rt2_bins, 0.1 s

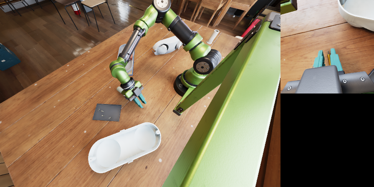R 138 298 55, -62 -1 -78, 2 100 -3, 20. Camera 21 451 527, 30 -36 -88, -77 -64 0

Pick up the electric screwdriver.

0 133 128 134 116 127 118 201
